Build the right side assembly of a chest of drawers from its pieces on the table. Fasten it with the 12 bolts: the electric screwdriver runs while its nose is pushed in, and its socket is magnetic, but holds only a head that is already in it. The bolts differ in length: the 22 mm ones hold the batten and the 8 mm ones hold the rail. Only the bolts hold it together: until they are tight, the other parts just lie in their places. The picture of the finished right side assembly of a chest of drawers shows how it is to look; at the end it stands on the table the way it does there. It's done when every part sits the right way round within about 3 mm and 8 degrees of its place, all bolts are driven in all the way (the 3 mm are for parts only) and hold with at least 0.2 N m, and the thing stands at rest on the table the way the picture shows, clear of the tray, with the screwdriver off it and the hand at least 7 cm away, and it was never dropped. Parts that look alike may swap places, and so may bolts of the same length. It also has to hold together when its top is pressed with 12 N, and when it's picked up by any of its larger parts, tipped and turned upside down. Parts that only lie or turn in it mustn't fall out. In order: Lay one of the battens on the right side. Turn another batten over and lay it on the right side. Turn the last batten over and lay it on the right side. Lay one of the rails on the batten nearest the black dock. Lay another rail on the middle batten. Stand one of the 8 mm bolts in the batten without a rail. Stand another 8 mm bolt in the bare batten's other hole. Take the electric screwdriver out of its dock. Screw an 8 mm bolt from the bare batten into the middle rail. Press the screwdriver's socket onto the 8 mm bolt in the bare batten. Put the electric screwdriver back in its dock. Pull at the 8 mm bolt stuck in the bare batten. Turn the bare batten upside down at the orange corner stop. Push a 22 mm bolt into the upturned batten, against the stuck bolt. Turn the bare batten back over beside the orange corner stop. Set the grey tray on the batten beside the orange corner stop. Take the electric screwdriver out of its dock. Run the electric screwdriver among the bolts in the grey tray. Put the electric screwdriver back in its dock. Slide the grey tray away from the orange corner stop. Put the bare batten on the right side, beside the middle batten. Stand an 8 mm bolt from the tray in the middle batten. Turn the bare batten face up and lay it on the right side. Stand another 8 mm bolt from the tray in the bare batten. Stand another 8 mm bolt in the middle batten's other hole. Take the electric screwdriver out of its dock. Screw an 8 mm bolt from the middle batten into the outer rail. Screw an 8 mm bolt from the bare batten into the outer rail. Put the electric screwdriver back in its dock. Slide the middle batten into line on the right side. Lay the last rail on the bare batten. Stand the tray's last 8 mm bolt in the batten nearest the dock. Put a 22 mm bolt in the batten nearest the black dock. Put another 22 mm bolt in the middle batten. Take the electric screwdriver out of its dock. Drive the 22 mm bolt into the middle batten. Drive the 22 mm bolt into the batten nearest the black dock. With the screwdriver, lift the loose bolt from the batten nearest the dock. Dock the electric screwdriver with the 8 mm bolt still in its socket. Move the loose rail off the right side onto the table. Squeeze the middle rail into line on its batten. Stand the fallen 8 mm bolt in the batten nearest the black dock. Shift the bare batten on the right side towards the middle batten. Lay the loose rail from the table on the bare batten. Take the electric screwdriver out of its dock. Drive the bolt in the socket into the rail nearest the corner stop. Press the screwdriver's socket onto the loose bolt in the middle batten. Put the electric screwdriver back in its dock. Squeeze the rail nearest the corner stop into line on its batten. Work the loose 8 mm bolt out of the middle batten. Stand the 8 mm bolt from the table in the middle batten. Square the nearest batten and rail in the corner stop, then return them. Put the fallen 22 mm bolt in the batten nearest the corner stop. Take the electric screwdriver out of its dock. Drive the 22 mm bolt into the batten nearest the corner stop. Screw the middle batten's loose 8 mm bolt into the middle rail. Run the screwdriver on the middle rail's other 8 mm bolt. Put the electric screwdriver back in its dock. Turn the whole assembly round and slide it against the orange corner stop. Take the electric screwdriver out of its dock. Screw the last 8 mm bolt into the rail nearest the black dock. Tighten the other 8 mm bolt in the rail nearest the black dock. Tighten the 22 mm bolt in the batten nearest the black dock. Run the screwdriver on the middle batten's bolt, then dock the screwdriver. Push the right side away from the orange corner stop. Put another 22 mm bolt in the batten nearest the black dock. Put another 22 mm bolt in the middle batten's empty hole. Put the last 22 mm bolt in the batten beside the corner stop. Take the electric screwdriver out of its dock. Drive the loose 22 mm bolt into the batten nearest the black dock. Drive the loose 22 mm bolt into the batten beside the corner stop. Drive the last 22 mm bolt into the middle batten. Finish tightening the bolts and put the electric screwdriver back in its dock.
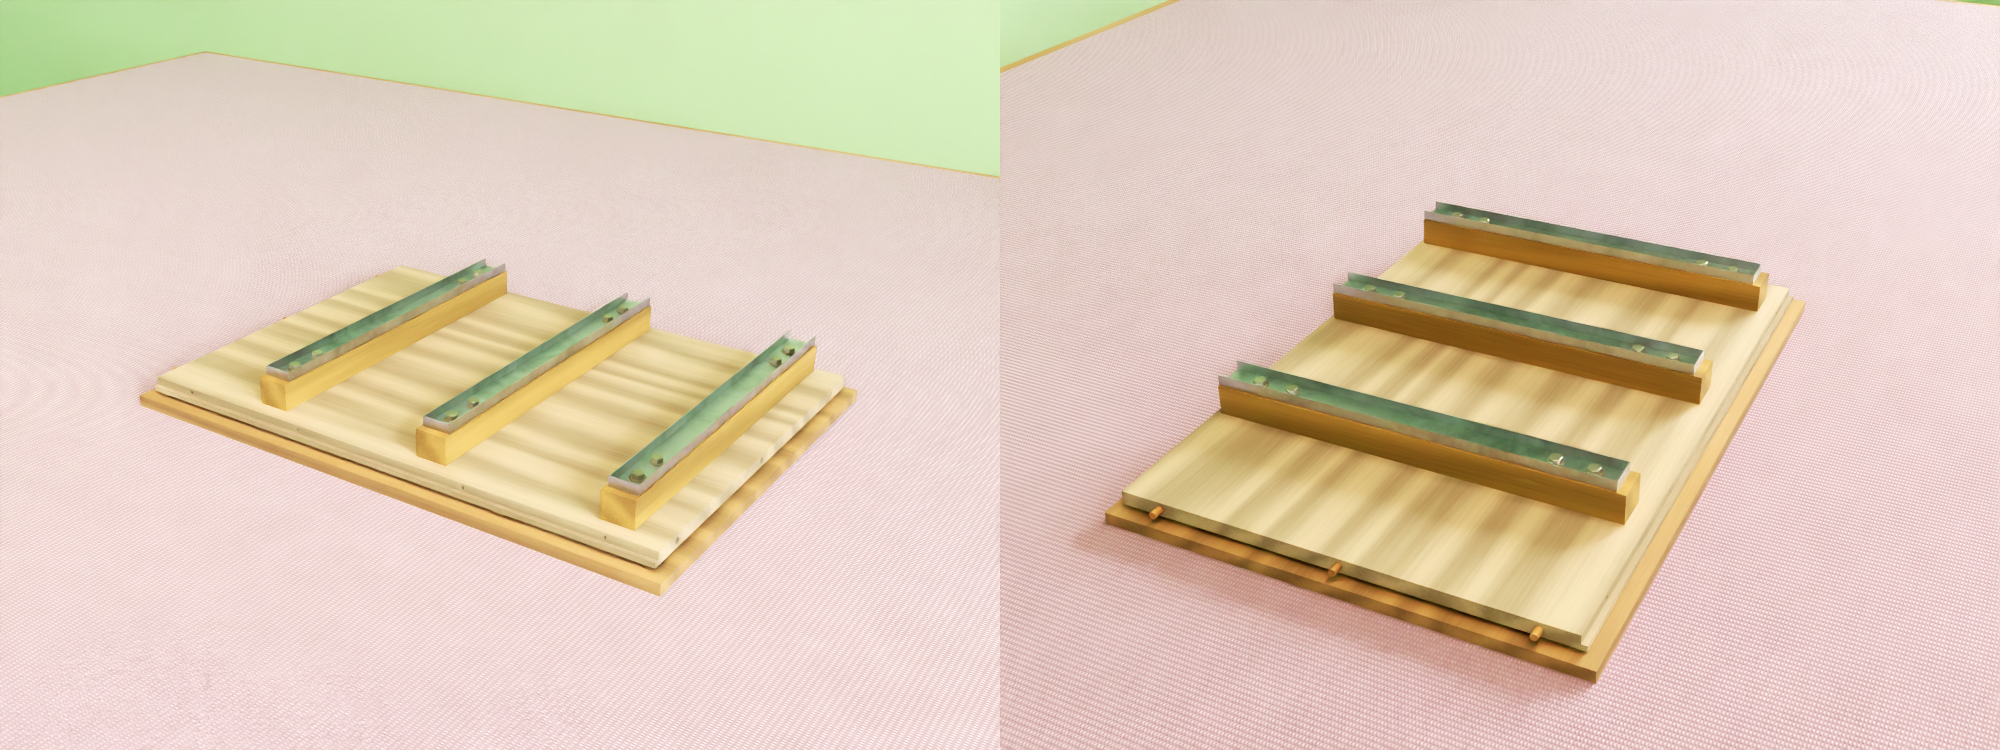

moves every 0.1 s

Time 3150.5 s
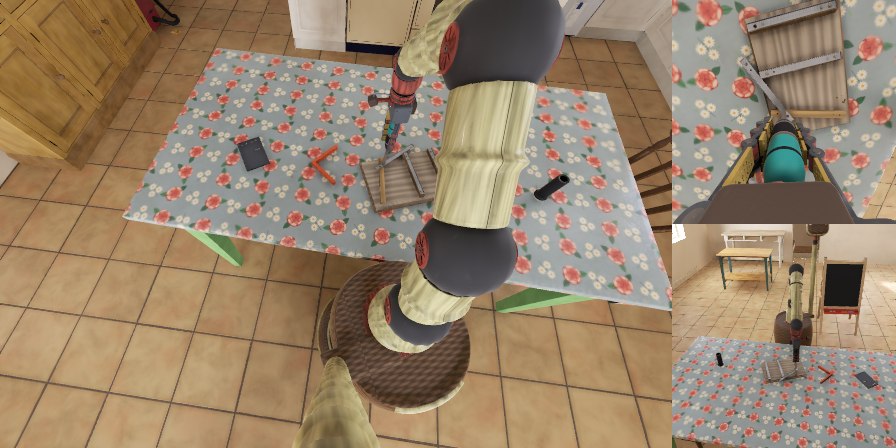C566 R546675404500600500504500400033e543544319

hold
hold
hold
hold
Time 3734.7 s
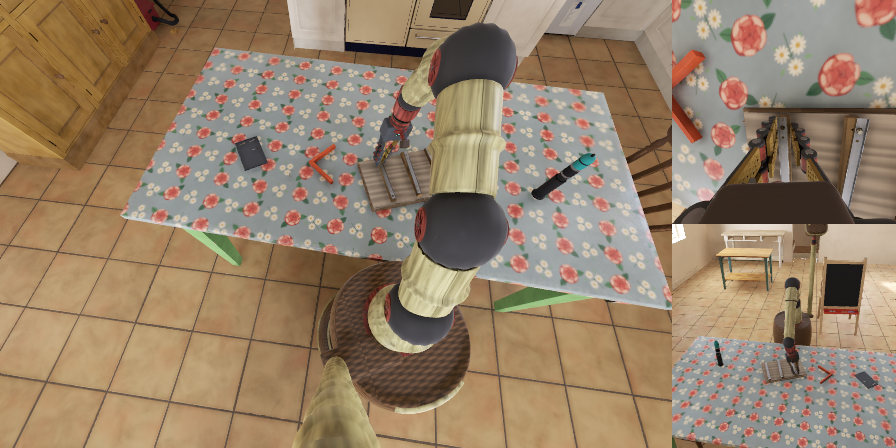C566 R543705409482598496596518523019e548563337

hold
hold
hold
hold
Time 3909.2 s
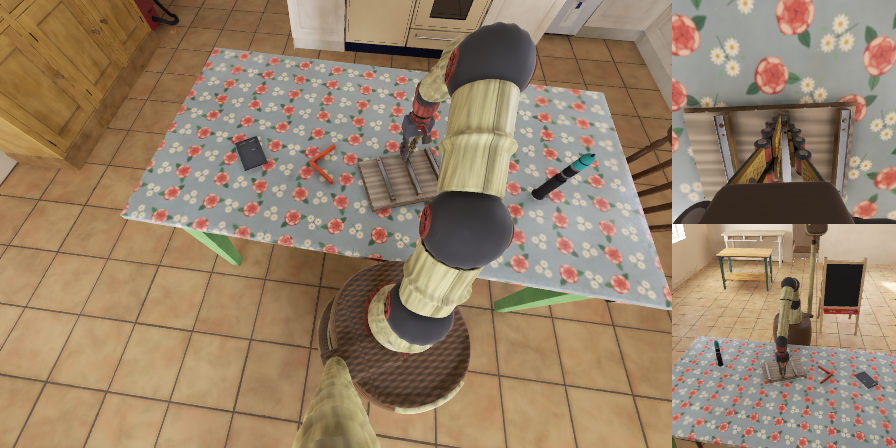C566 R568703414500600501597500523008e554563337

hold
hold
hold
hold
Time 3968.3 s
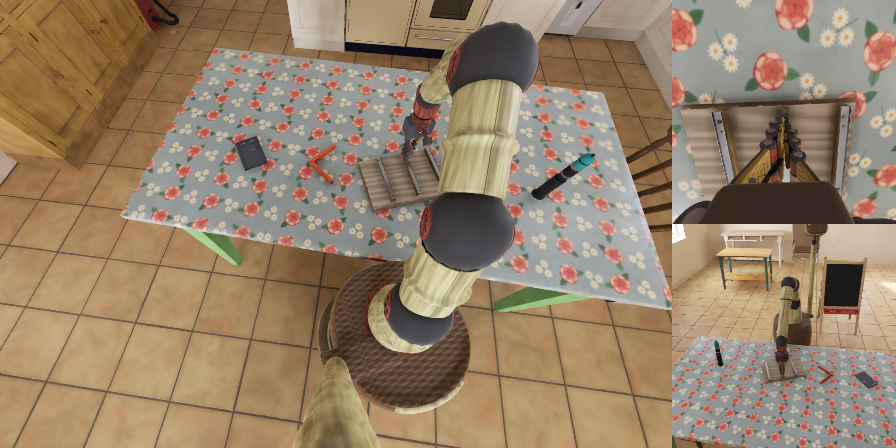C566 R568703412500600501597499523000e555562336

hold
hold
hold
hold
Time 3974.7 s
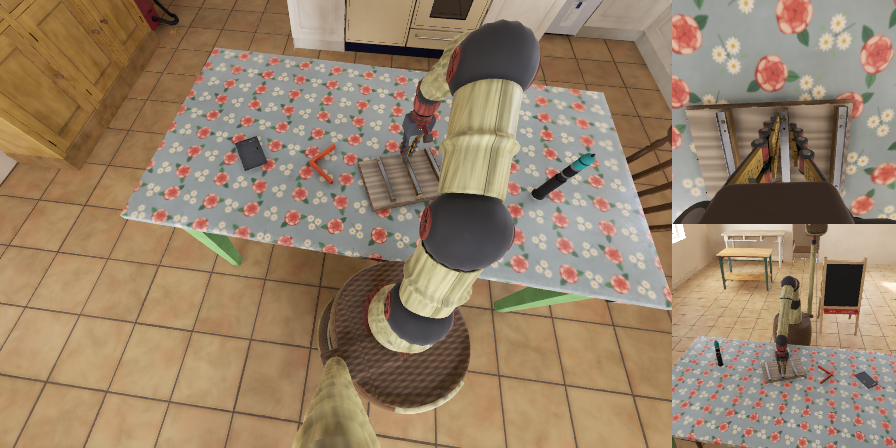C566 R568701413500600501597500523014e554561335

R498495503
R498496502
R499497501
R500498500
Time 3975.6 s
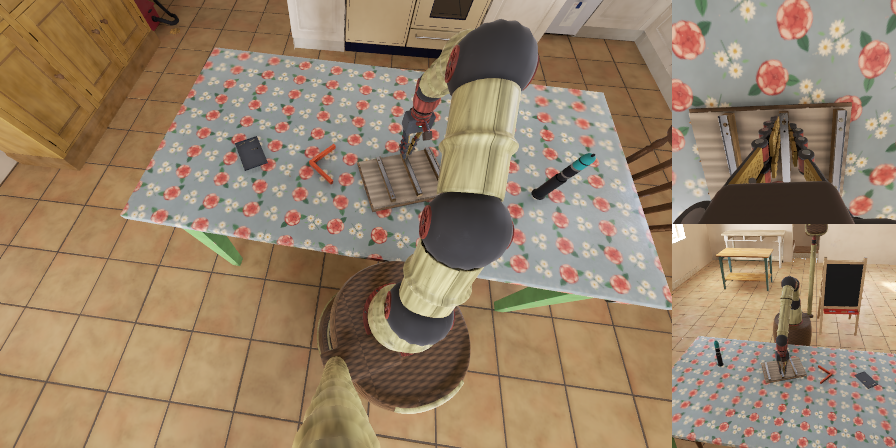C566 R567700415500600501597500523014e554562336

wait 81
R500498499500500500486
R500498498
R500498497
R500499495
R501499493
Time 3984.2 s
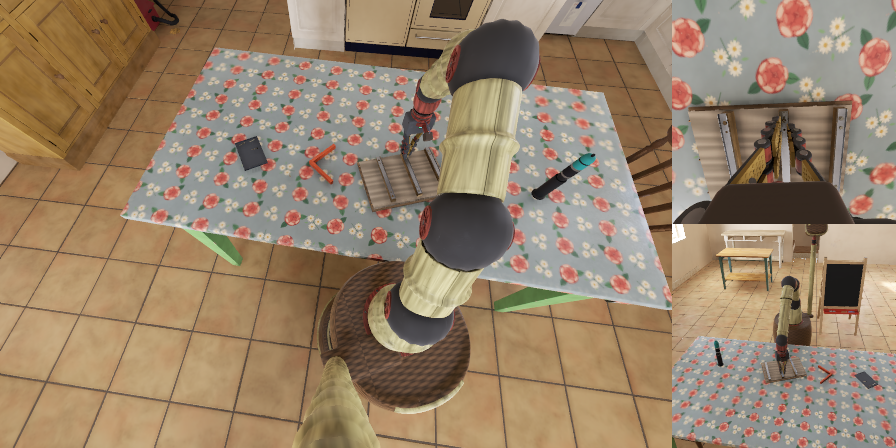C566 R568700413500600500597500523004e554561335

R501499491
R502499490
R502500490
R501501492
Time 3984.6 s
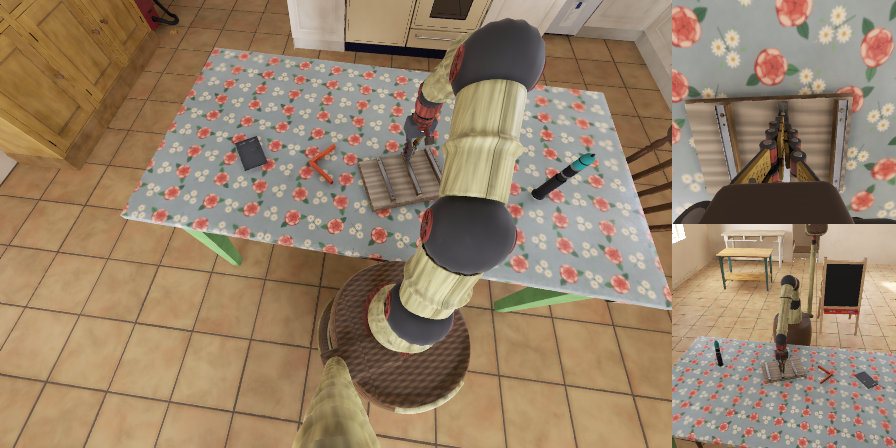C566 R569701410500600501597500523000e554560334

R500501494
R500501496
R500501498
R500501498
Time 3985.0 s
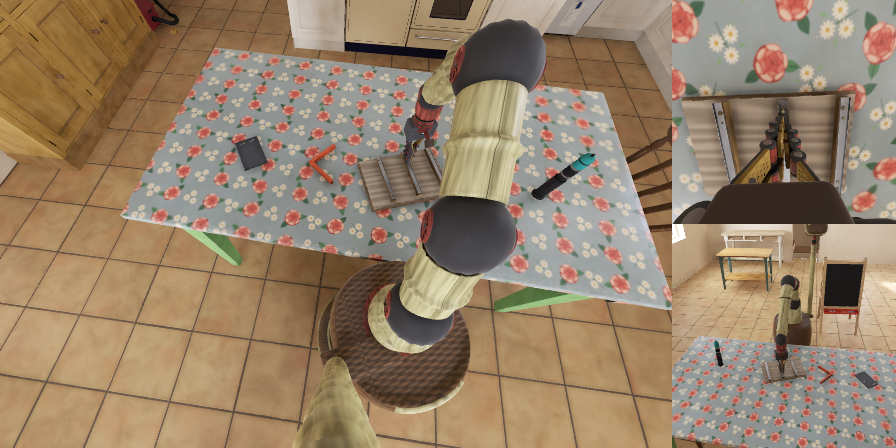C566 R569702409500600501597500523000e555560334

hold
R500499499
R500499499
hold
hold
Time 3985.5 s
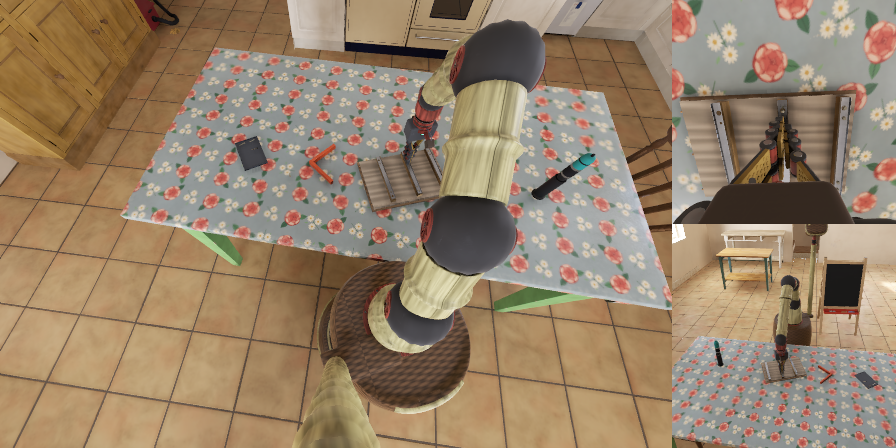C566 R569703409500600500597500523000e555561334

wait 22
R499499498
hold
R500499499
hold
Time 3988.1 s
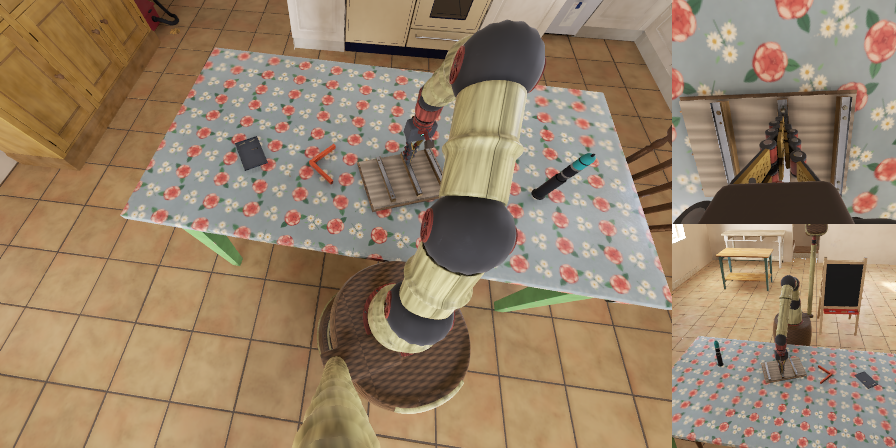C566 R569703409500600500597500523000e555561334

R500499499
R499499499
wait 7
R500499499
hold
R500500499
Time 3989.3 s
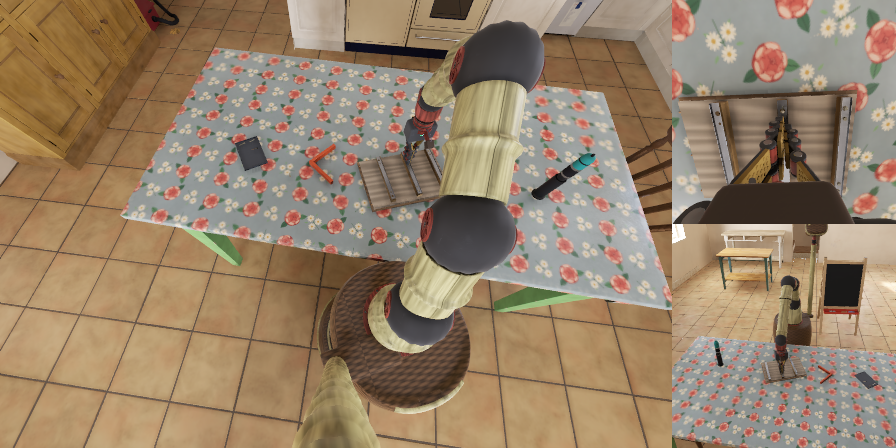C566 R569703409500600500597500523000e555561334

hold
hold
R499500498
R499498499
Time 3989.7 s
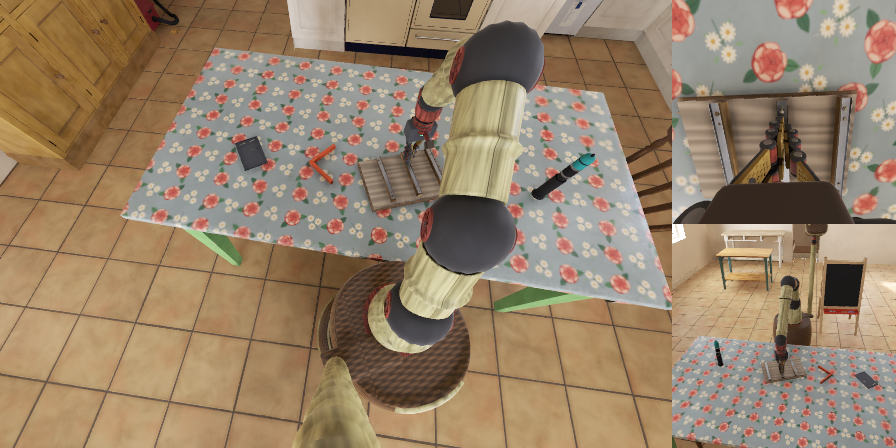C566 R569703409500600501597500523000e555561334

hold
R500498499
hold
hold
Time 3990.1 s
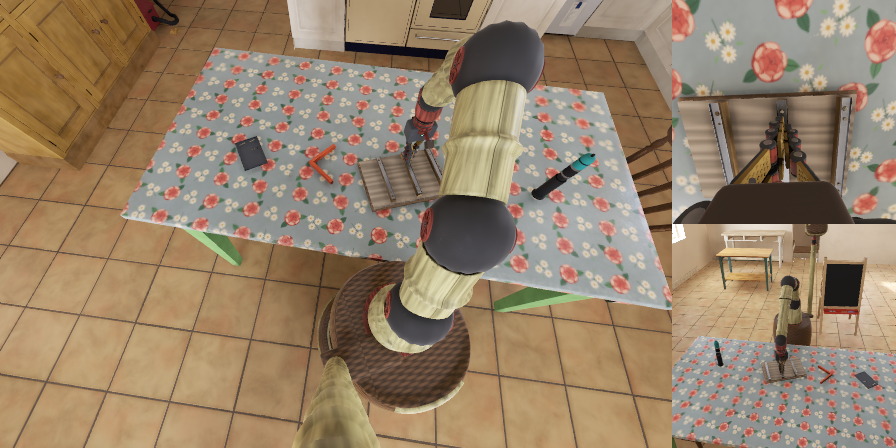C566 R569703409500600500597500523000e555561334

hold
hold
hold
hold
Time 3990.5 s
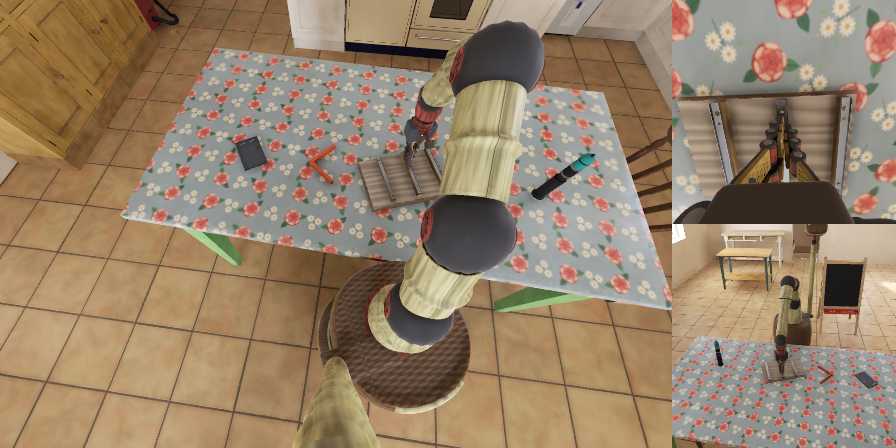C566 R569703409500600500597500523000e555561334

hold
hold
hold
hold
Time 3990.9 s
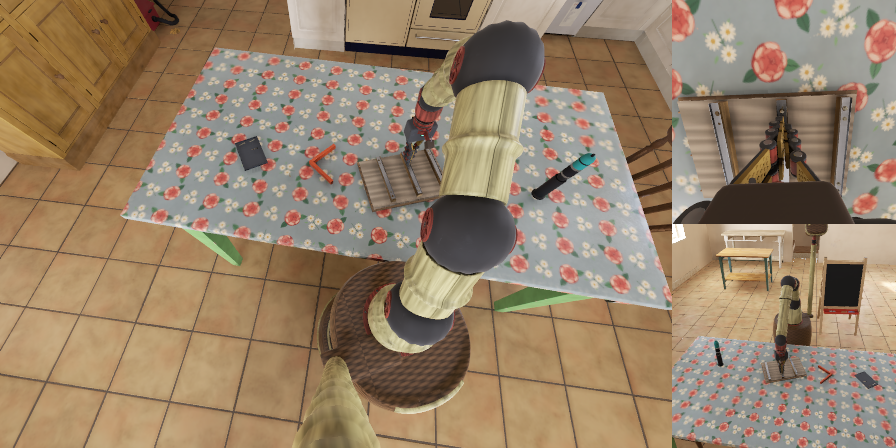C566 R569703409500600500597500523000e555561334

hold
hold
hold
hold
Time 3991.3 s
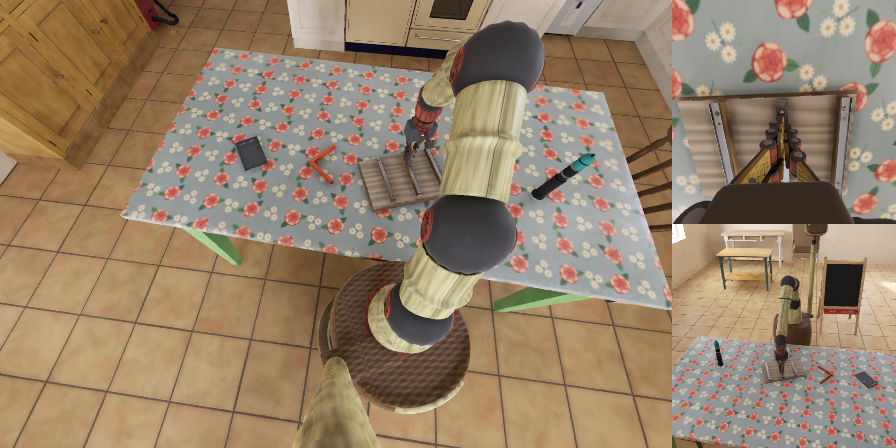C566 R569703409500600500597500523000e555561334

hold
hold
hold
hold
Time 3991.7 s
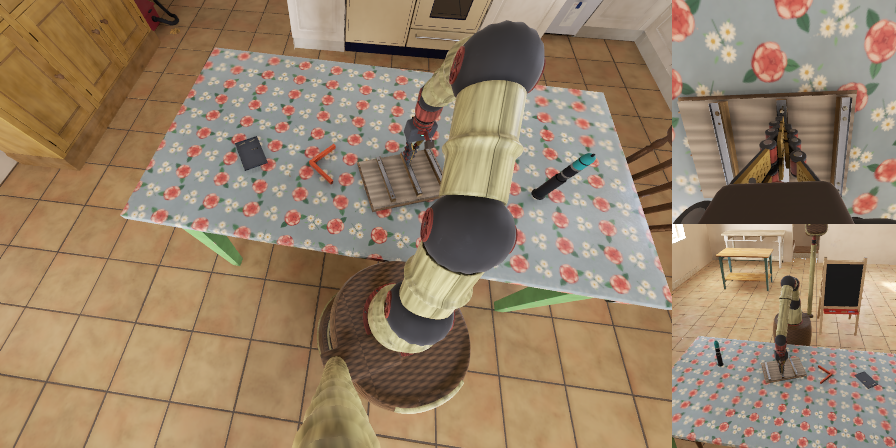C566 R569703409500600500597500523000e555561334

hold
hold
hold
hold
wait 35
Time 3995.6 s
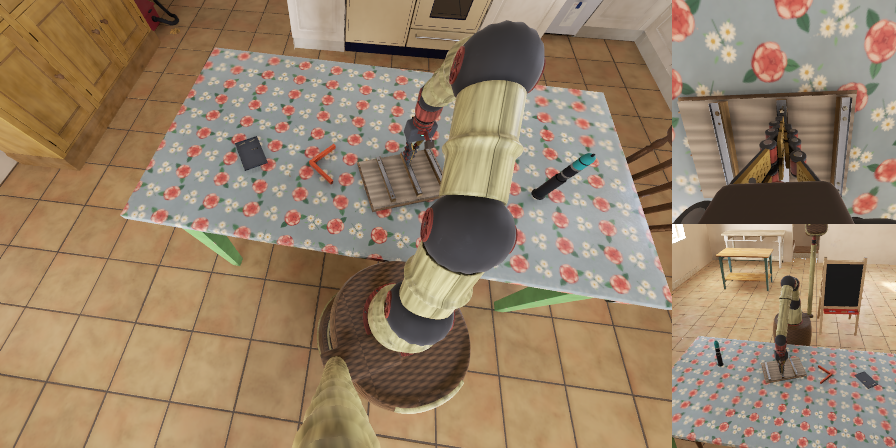C566 R569703409500600500597500523000e555561334

R499499498
R498499498
R498499499
R498499499
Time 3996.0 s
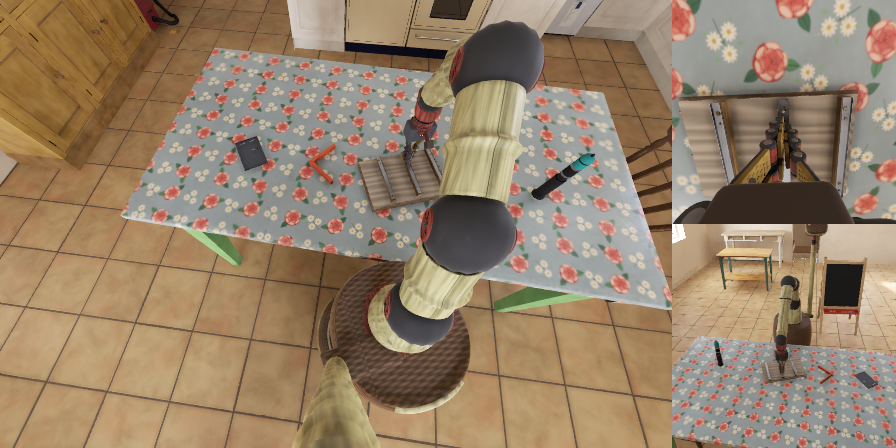C566 R569703409500600500597500523000e555561334

hold
hold
hold
hold
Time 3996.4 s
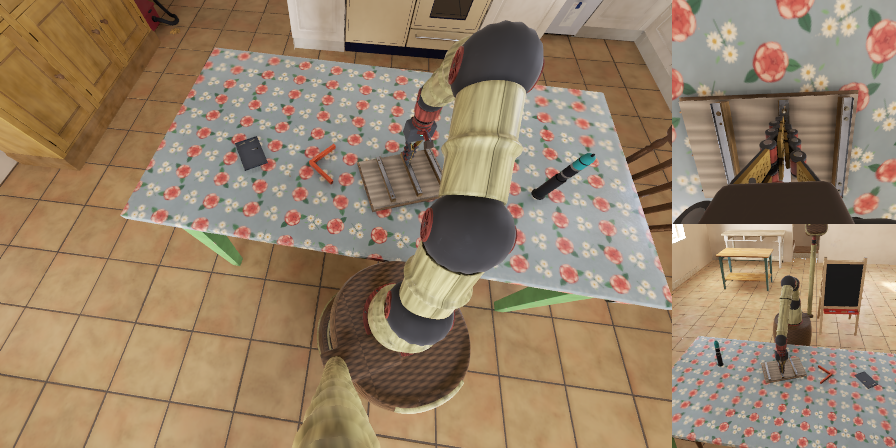C566 R569703409500600500597500523000e555561334

hold
hold
hold
hold
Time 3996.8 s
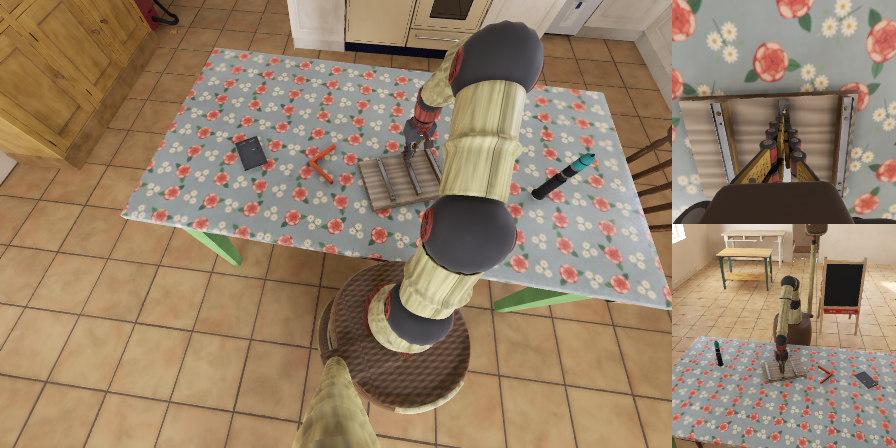C566 R569703409500600500597500523000e555561334

hold
hold
hold
hold
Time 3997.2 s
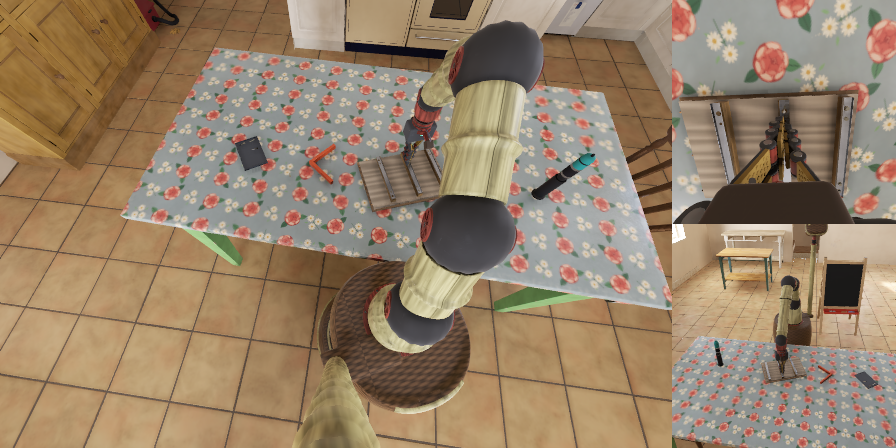C566 R569703409500600500597500523000e555561334

hold
hold
hold
hold
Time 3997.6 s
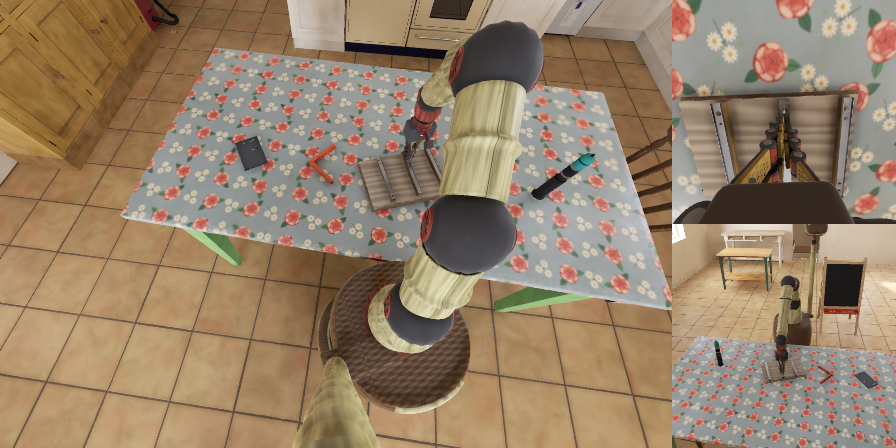C566 R569703409500600500597500523000e555561334

hold
hold
hold
hold
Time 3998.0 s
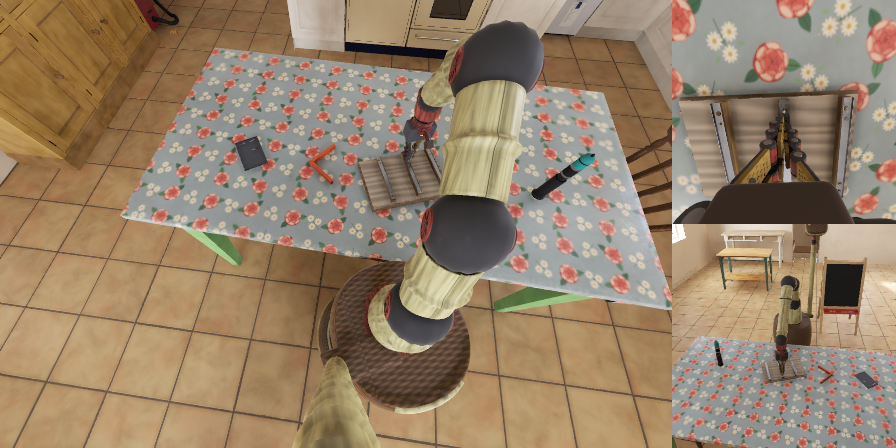C566 R569703409500600500597500523000e555561334

hold
hold
hold
hold
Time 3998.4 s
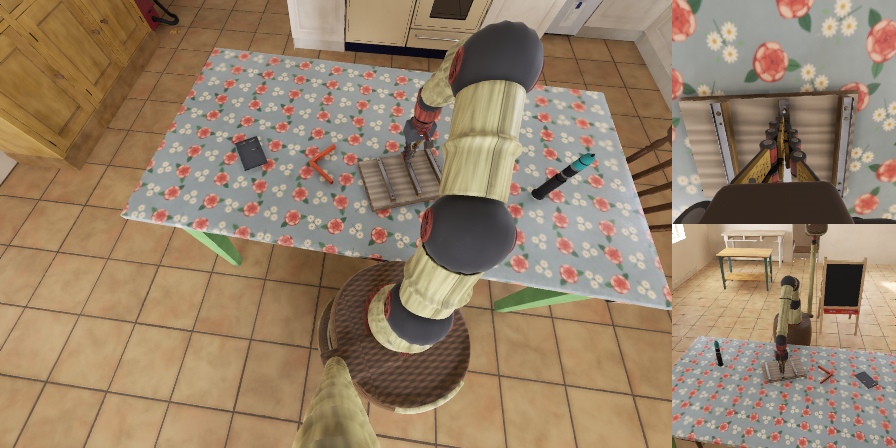C566 R569703409500600500597500523000e555561334

hold
hold
hold
hold
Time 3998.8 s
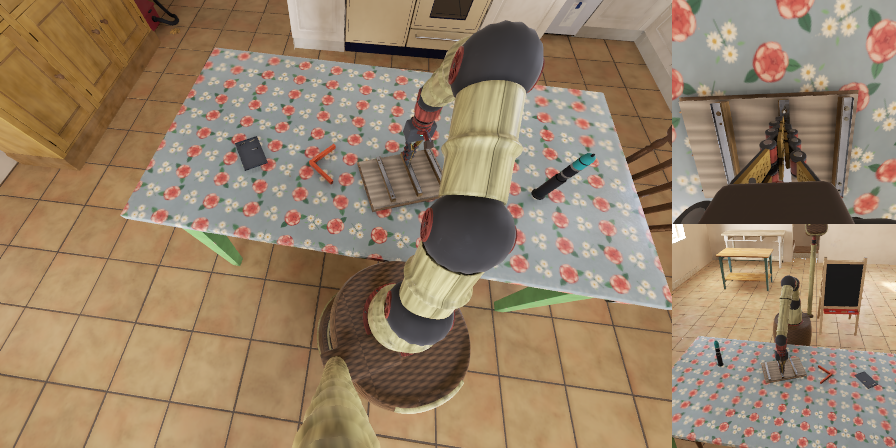C566 R569703409500600500597500523000e555561334

R500499499
R500500499
R501501499
hold
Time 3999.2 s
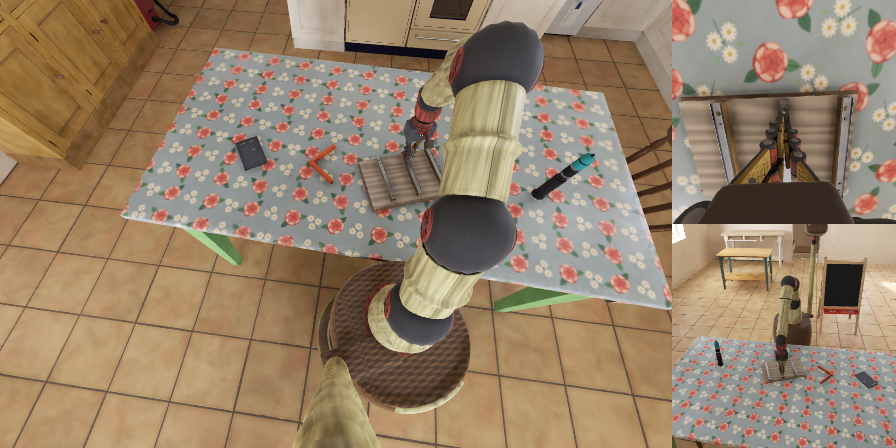C566 R569703409500600500597500523000e555561335

hold
hold
hold
hold
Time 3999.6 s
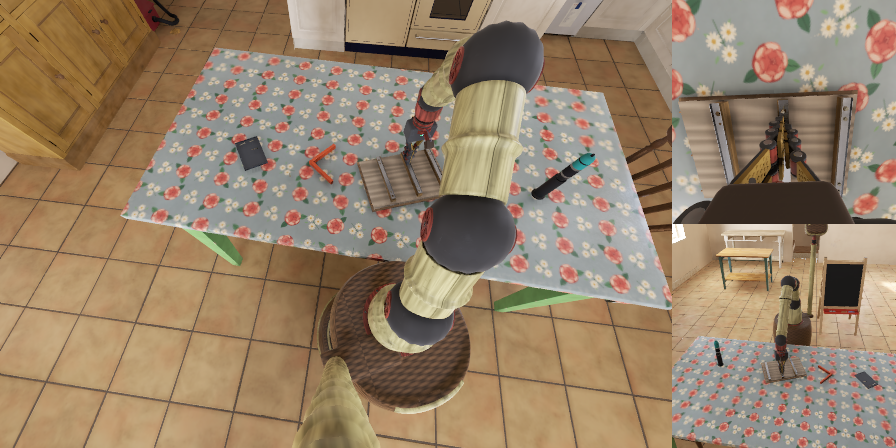C566 R569703409500600500597500523000e555561335

hold
hold
hold
hold
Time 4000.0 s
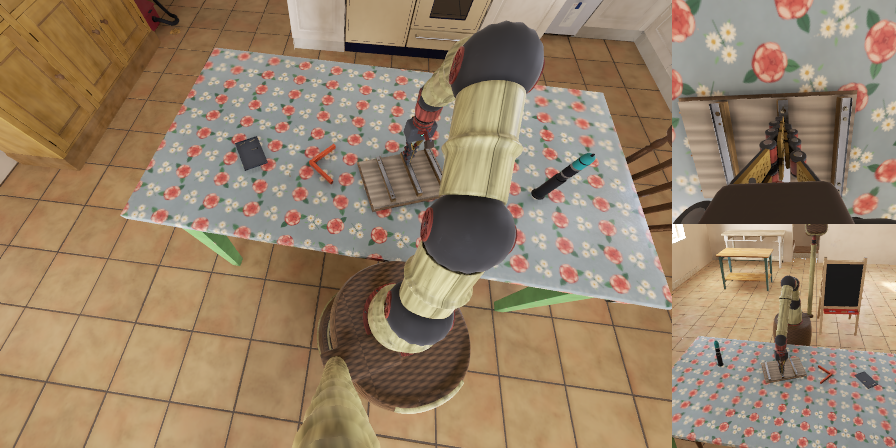C566 R569703409500600501597500523000e555561335

hold
hold
hold
hold
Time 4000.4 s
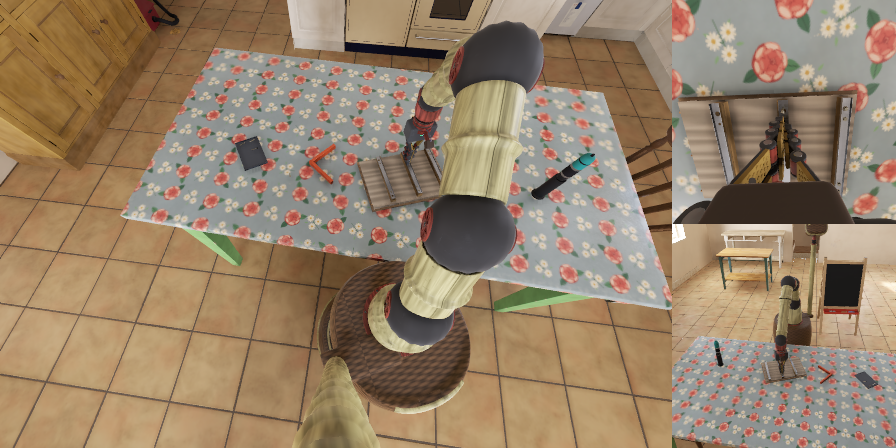C566 R569703409500600500597500523000e555561335

hold
hold
hold
hold
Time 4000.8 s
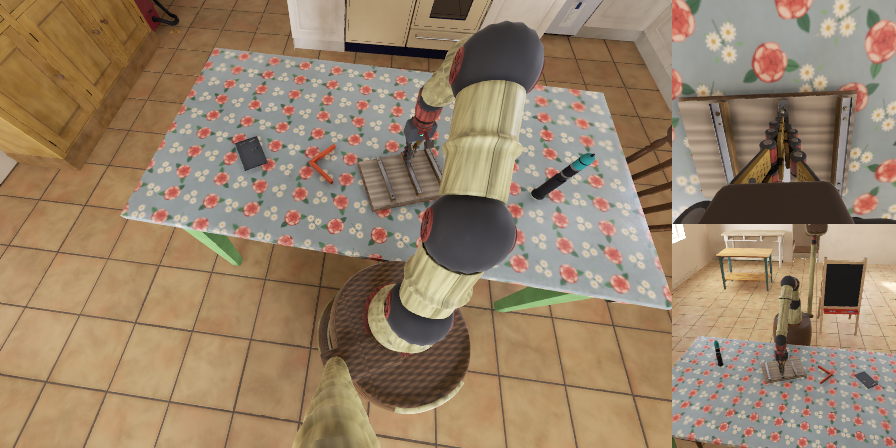C566 R569703409500600500597500523000e555561335

hold
hold
hold
hold
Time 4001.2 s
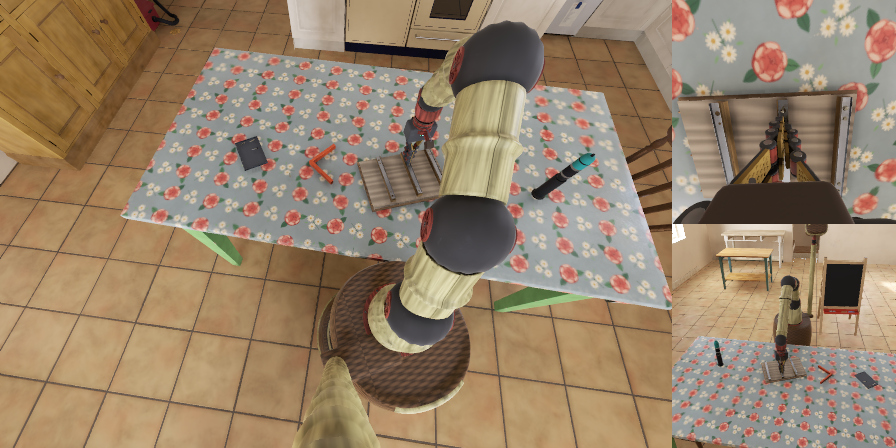C566 R569703409500600500597500523000e555561335

hold
hold
hold
hold
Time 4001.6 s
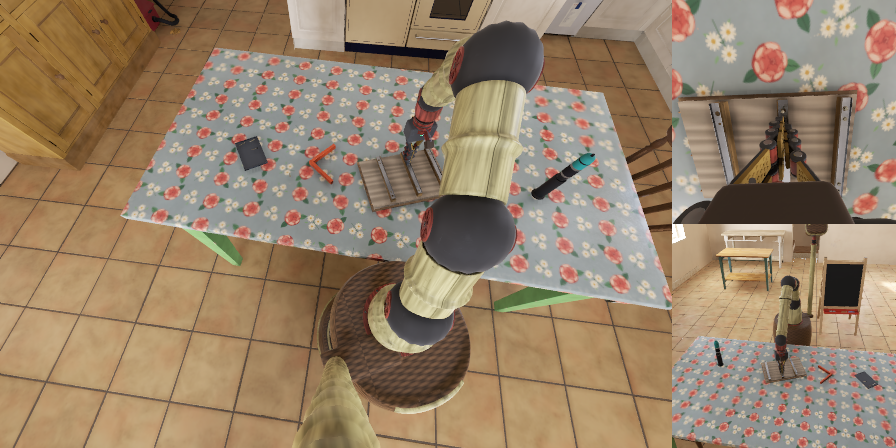C566 R569703409500600501597500523000e555561335

hold
hold
hold
hold
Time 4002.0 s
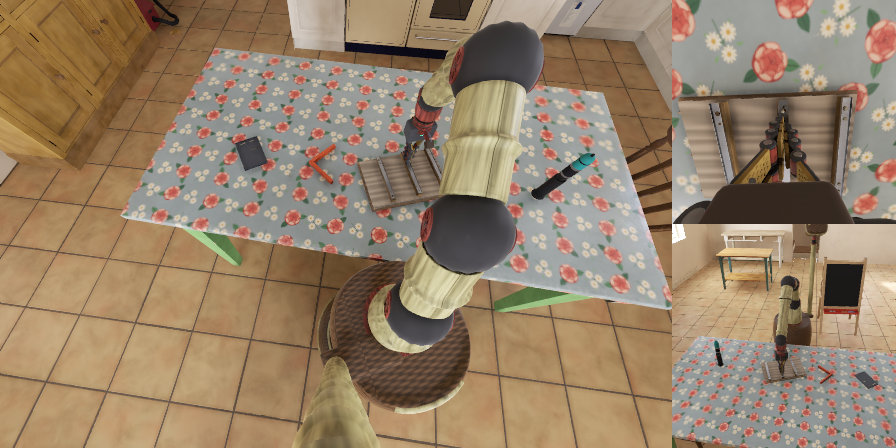C566 R569703409500600500597500523000e555561335

hold
hold
hold
hold
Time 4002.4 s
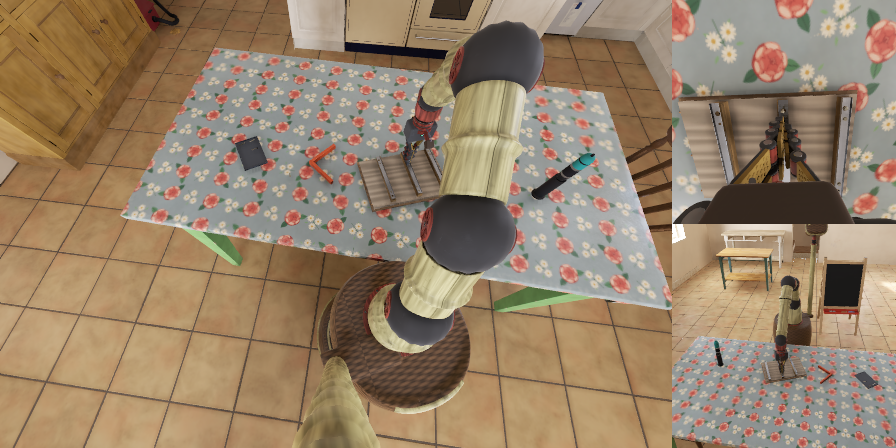C566 R569703409500600500597500522000e555561335

hold
hold
hold
hold
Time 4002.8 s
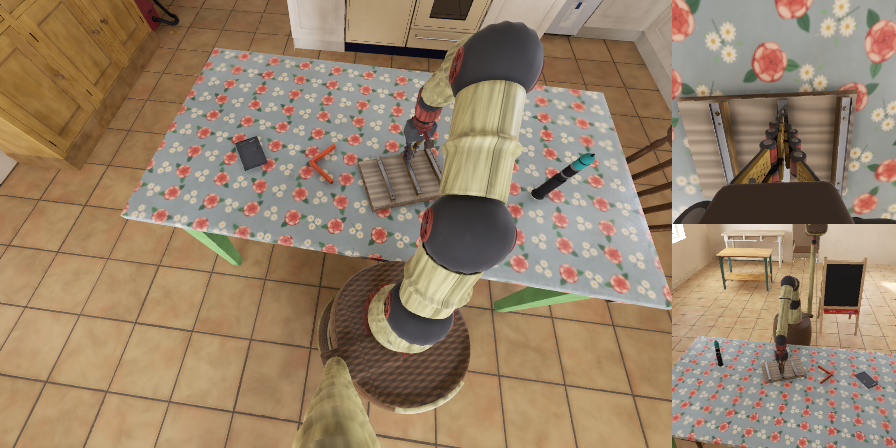C566 R569703409500600500597500523000e555561335

hold
hold
hold
hold
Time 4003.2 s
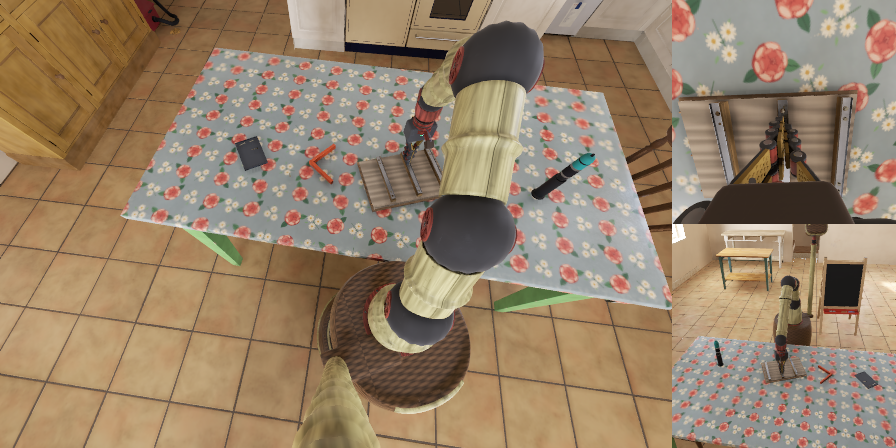C566 R569703409500600500597500523000e555561335

hold
hold
hold
hold
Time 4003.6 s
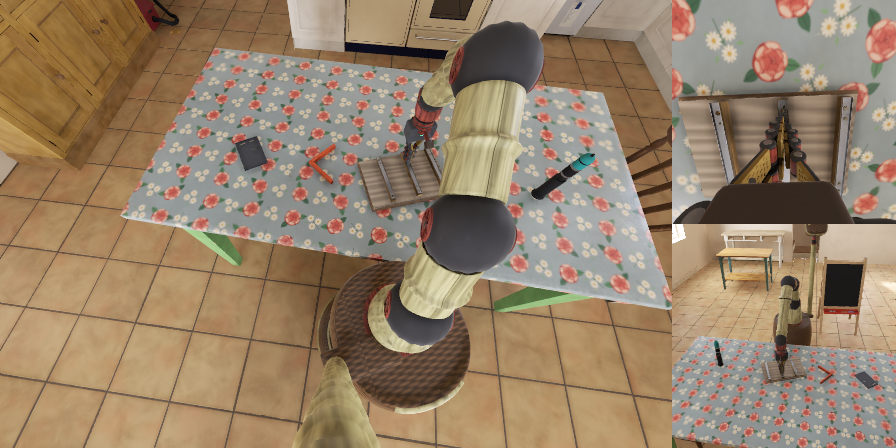C566 R569703409500600500597500523000e555561335

hold
hold
hold
hold
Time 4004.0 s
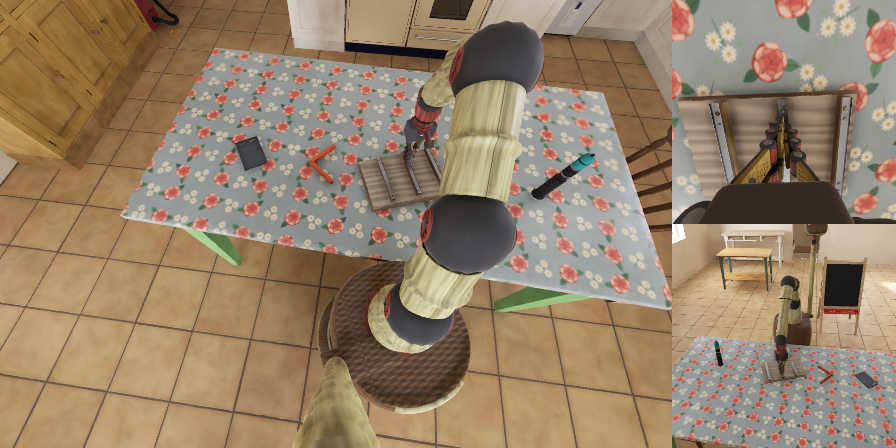C566 R569703409500600500597500522000e555561335

hold
hold
hold
hold
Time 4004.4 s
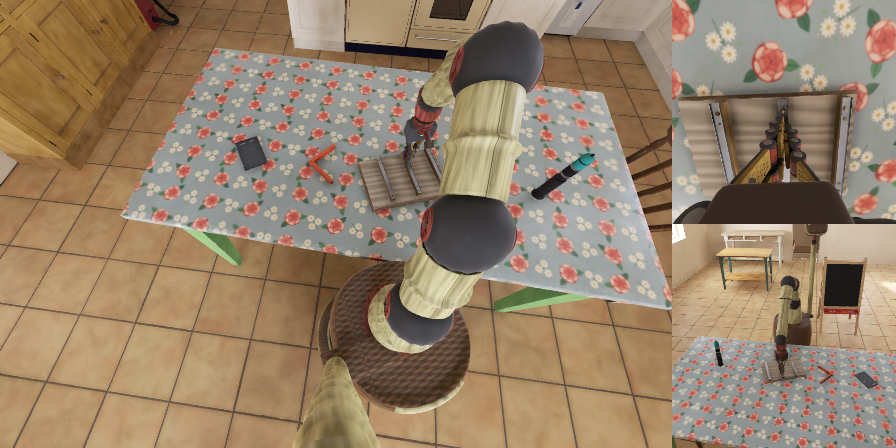C566 R569703409500600500597500523000e555561335

hold
hold
hold
hold
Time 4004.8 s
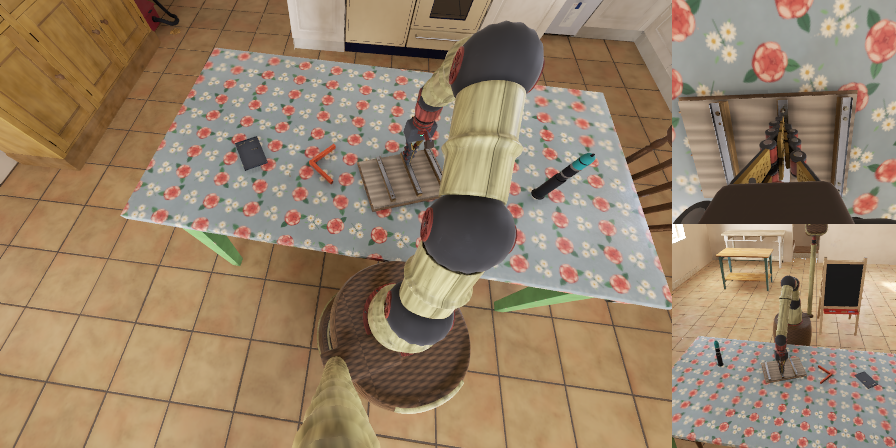C566 R569703409500600500597500523000e555561335

hold
hold
hold
hold
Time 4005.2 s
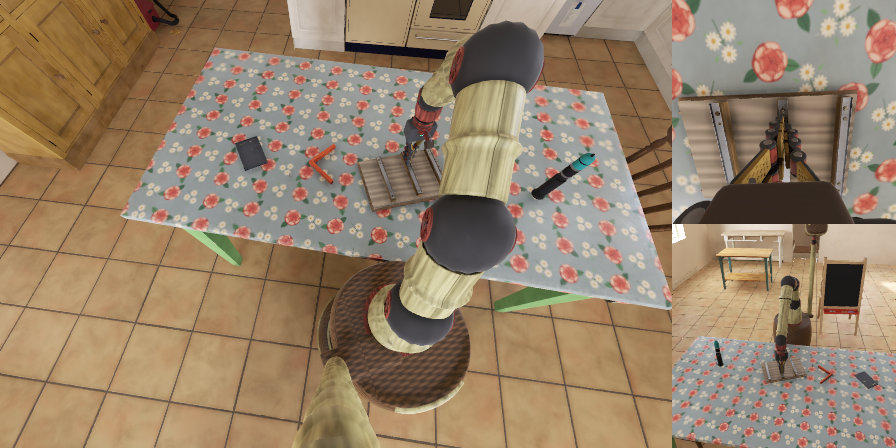C566 R569703409500600500597500523000e555561335

hold
hold
R499500499
R499499498
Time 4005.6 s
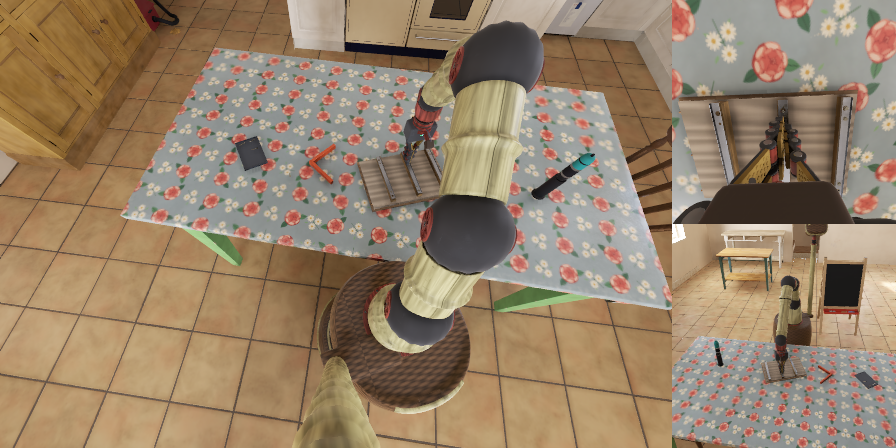C566 R569703409500600500597500523000e555561335

R500497498
R500494499
R500492500
R499492500501500500530
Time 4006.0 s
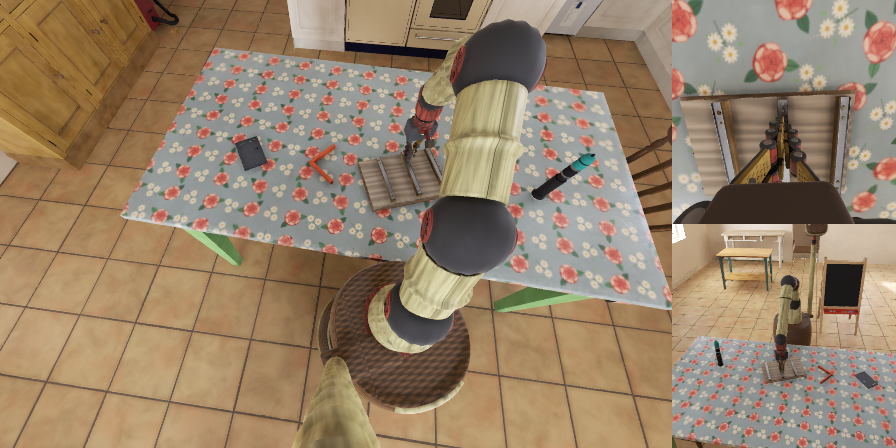C566 R569702409500600500597500523000e555560334

hold
hold
R498498500
R497498501
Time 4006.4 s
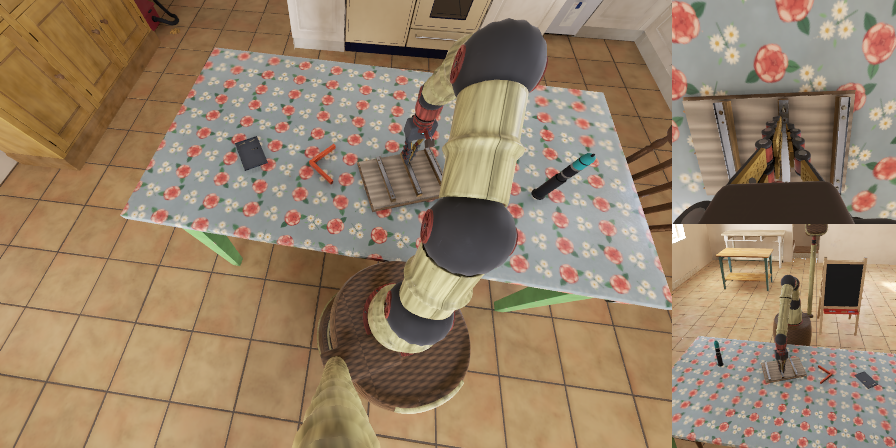C566 R569702409500600501597500523011e555560333

R495498501
R494498500
R494498500
R494499500
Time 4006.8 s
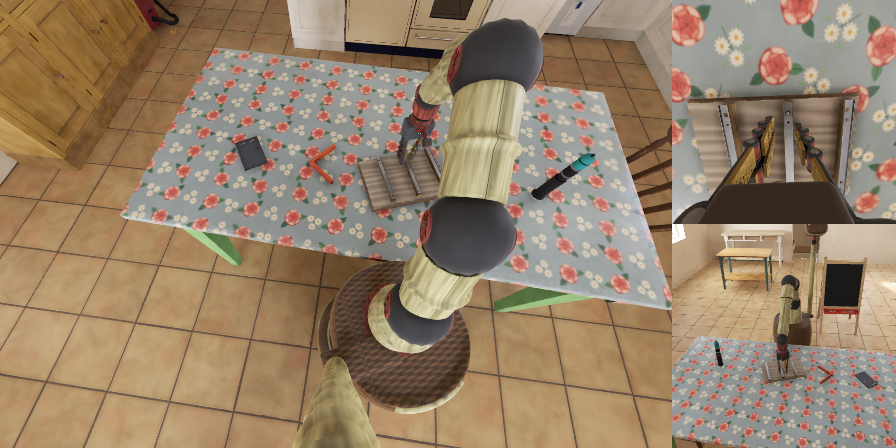C566 R567701410500600501597500523030e554560334

R494499500
R494499500
R495498501
R495499501
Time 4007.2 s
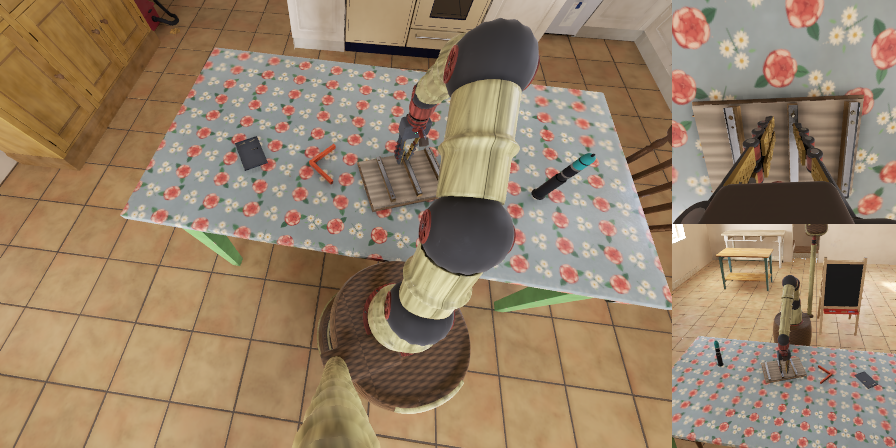C566 R565702410500600501597500523030e553560334

R495499500
R496500500
hold
R499500499
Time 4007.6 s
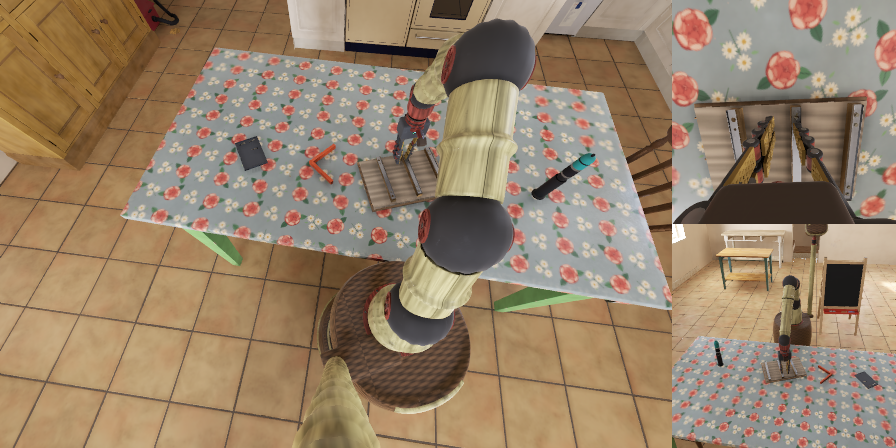C566 R563702411500600501597500523030e552561334

hold
R499499499
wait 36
R500498499
hold
R500499499
hold
